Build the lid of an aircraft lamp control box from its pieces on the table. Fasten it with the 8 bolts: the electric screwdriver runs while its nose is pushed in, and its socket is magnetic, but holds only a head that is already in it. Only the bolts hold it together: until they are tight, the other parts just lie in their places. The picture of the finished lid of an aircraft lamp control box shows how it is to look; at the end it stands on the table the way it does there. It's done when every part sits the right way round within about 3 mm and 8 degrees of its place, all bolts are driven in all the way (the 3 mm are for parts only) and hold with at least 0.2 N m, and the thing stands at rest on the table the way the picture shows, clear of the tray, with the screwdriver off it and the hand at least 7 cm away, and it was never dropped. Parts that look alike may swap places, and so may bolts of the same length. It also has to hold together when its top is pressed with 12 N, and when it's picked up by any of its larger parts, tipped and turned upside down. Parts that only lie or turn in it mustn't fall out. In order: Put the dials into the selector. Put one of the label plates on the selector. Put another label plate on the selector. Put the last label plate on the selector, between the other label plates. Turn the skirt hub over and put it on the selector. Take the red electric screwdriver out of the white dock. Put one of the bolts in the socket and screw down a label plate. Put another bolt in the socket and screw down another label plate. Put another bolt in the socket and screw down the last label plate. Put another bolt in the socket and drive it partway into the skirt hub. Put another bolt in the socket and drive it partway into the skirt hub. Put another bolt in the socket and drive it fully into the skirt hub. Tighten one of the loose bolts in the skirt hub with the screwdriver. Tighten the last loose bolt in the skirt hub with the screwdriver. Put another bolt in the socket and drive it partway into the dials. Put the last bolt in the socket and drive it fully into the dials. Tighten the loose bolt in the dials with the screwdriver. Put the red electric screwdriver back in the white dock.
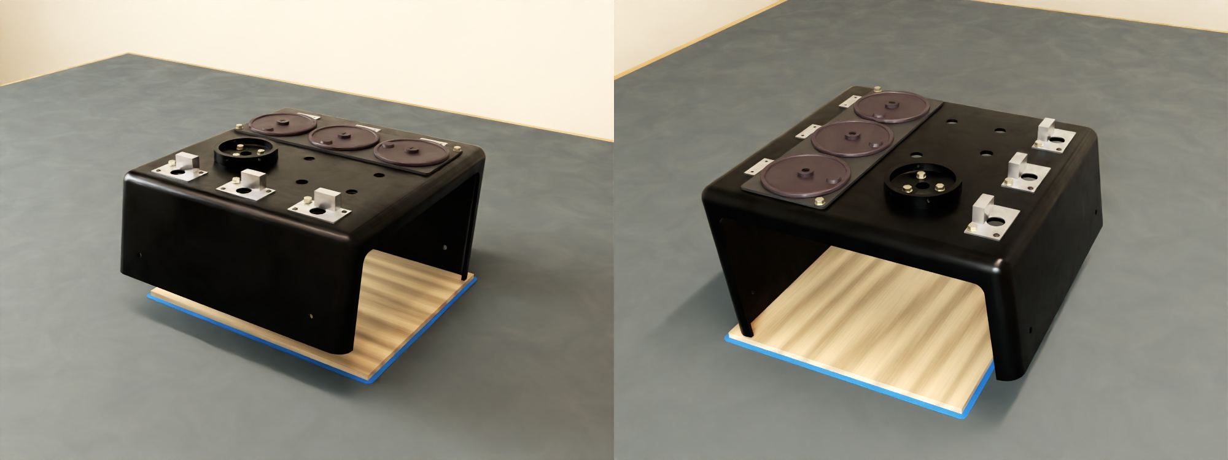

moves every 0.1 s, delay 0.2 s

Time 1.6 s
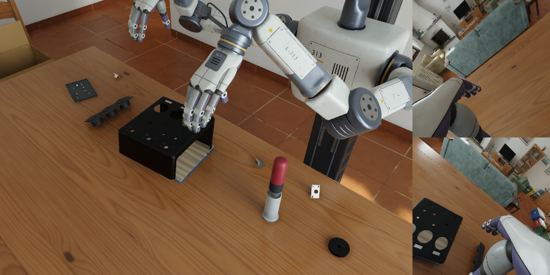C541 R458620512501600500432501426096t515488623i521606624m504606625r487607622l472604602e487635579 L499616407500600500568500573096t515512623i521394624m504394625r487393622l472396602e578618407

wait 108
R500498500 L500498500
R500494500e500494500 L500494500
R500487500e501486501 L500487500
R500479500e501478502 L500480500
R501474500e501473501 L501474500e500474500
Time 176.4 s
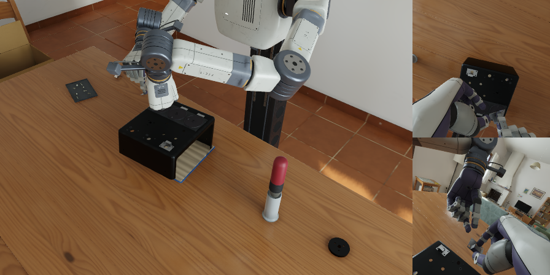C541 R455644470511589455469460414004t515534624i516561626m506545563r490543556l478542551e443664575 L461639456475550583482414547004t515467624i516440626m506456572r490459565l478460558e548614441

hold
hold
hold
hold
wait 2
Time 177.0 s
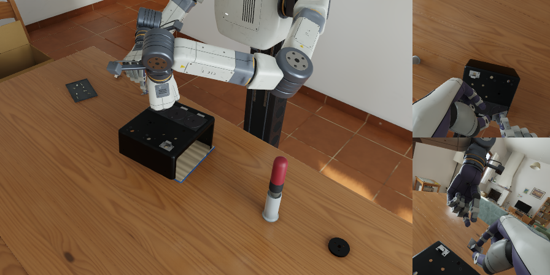C541 R455644470511589455469460414004t515534624i516561626m506545563r490543556l478542551e443664575 L462638454475550583482414547004t515467624i516440626m506456574r490460566l479461559e548613441

hold
Rt501509497
hold
Rt501509498
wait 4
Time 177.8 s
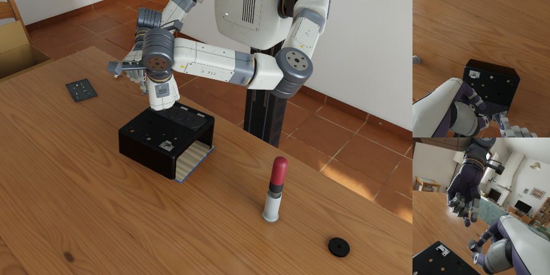C541 R455644470511589455469460414004t515534624i516561626m506545563r490543556l478542551e443664575 L462638454475550583482414547004t515467624i516440626m506456574r490460566l479461559e548613441

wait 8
R499502499501501501500
R496505498504503502500
R491511497508506504500
R485517494513509506500
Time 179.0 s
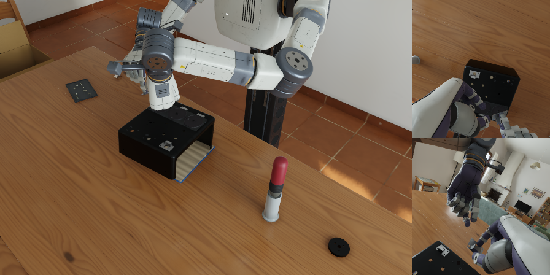C541 R455644470510589456469461414004t515534624i516561626m506545563r490543556l478542551e443664574 L462638454475550583482414547004t515467624i516440626m506456574r490460566l479461559e548613441

R481522492516511508500
R479525491518512509500
R481526492517511509500
R484524493514509507500
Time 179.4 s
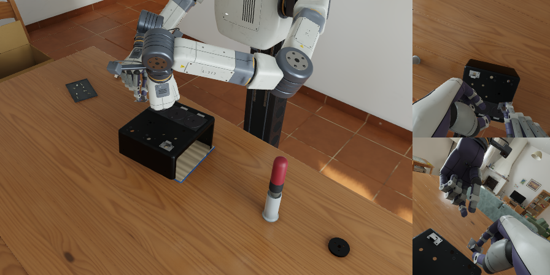C541 R449651468499595470462472412004t515534624i516561626m506545563r490543556l478542551e442661569 L462638455475551583481414547004t515467624i516440626m506456574r490460566l479461559e548613441

R489521496510506505500
R495515498505503503500
R499509499
hold
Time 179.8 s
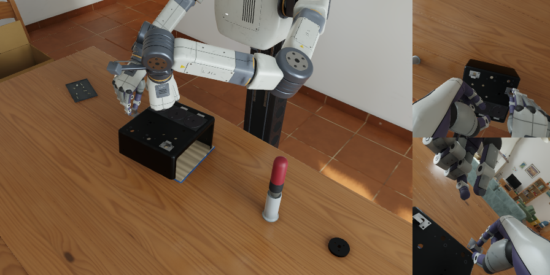C541 R442661466487599491452486413004t515534624i516561626m506545563r490543556l478542551e442658562 L462638454475550583481414547004t515467624i516440626m506456574r490460566l479461559e548613441

hold
hold
hold
hold
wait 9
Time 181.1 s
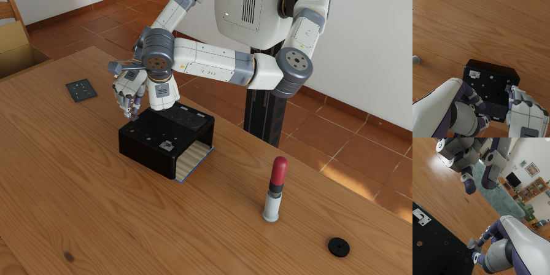C541 R442663466486599492452486413004t515534624i516561626m506545563r490543556l478542551e443658562 L462638454475550583482414547004t515467624i516440626m506456574r490460566l479461559e548613441

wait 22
R500501500
R500503500
R499506500500500499500
R499510500500499498500
R499514500499499497500
R499516500499499497500
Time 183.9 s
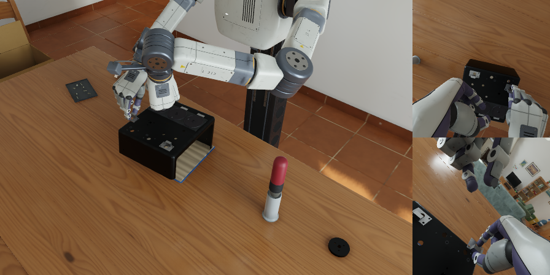C541 R441665466486599492452486413004t515534624i516561626m506545563r490543556l478542551e443659563 L462638454475550583482414547004t515467624i516440626m506456574r490460566l479461559e548613441

R499514500499499498500
R499512500500499499500
R500509499
R500506500
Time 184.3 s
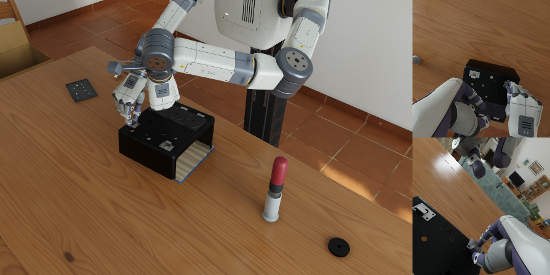C541 R441671466490599491453487413004t515534624i516561626m506545563r490543556l478542551e444661565 L462638454475550583482414547004t515467624i516440626m506456574r490460566l479461559e548613441

R500504500
R500503500
R500503500
hold
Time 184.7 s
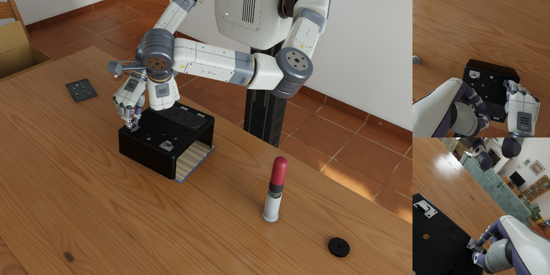C541 R441673466490599491453487413004t515534624i516561626m506545563r490543556l478542551e444662566 L462638454475550583482414547004t515467624i516440626m506456574r490460566l479461559e548613441

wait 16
Ri502487495
hold
R500501500500499499500
R499502500
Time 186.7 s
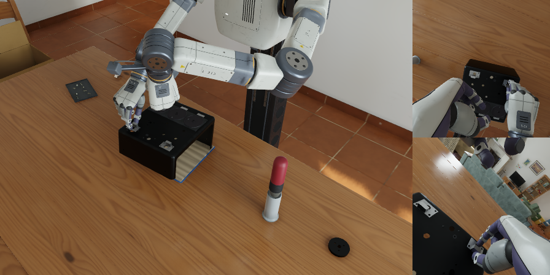C541 R441674466490599491453487413004t515534624i516561626m506545563r490543556l478542551e445662567 L462638454475550583482414547004t515467624i516440626m506456574r490460566l479461559e548613441

R499503501500499499500t502509497
R500503501
R500503500
Rt501510497
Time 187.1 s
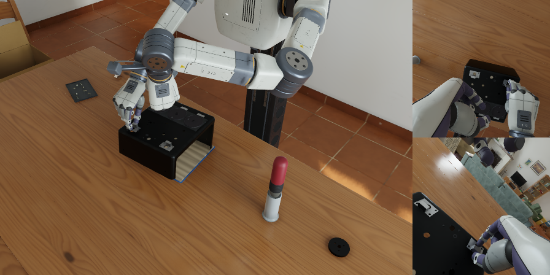C541 R441675466491599491454488412004t516534624i516561625m506545563r490543556l478542551e444662567 L462638454475550583482414547004t515467624i516440626m506456574r490460566l479461559e548613441

R501501500
R501501500
hold
hold
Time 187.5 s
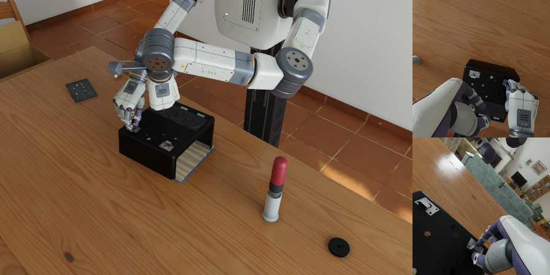C541 R441675466492599491454488412004t516533624i516561625m506545563r490543556l478542551e445663568 L462638454475550583482414547004t515467624i516440626m506456574r490460566l479461559e548613441

R500501501i501487496
R499501501
R498501501
R498501499
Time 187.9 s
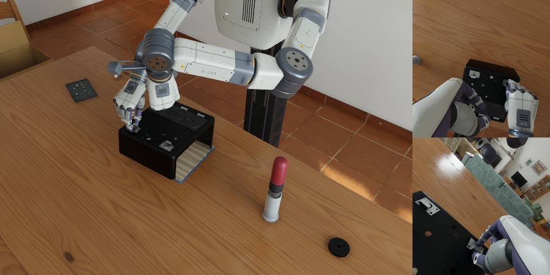C541 R441675466492599491454488412004t516534624i516561625m506545563r490543556l478542551e445663568 L462638455475550583482414547004t515467624i516440626m506456574r490460566l479461559e548613441

R498501498t500509498
R500501497
R501501498
R502502499
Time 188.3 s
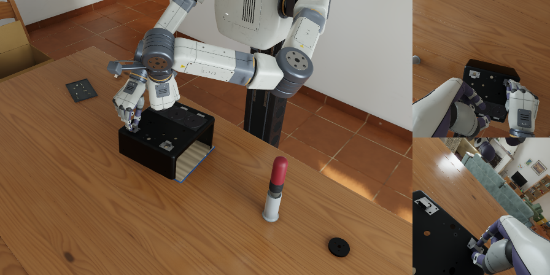C541 R441675466492599491454488412004t516534624i515561626m506545563r490543556l478542551e444662568 L462638455475551583482414547004t515467624i516440626m506456574r490460566l479461559e548613441

R502502500t502510497
R501502501
hold
Rt502508498
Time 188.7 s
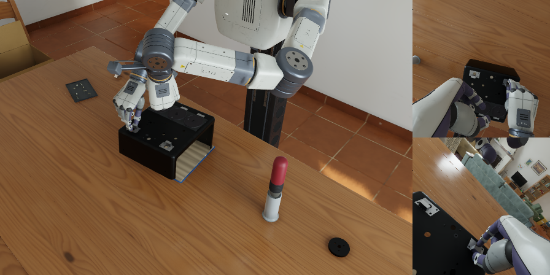C541 R441675466492599491454488412004t514534624i515561626m506545563r490543556l478542551e445663567 L462638455475551583482414547004t515467624i516440626m506456574r490460566l479461559e548613441

R500501500
hold
hold
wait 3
Rt502510497i503484494
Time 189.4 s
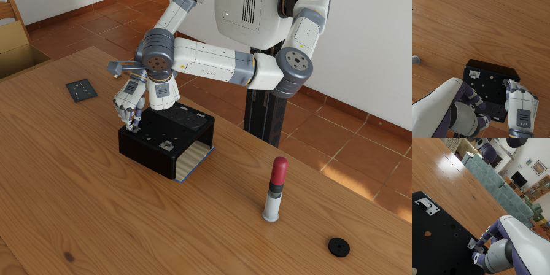C541 R441675466492599491454488412004t515534624i515561626m506545563r490543556l478542551e445663568 L462638455475550583482414547004t515467624i516440626m506456574r490460566l479461559e548613441

R500501500t502517494i504477490m500500501
R500500500t503518494
R500499500t502514496i503481493
Rt501510497i502486495m500500499
R500498500t500504499i501495498m500500499
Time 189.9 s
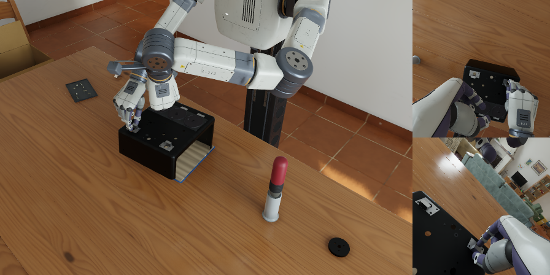C541 R441675466492599491454488412003t515535624i515561626m507545563r490543556l478542551e445663568 L462638455475550583482414547004t515467624i516440626m506456574r490460566l479461559e548613441

Rt500499500i500501500
Rt500497500i500503500
Rt500497500m500500501
Rm500500502r500500501l500500501
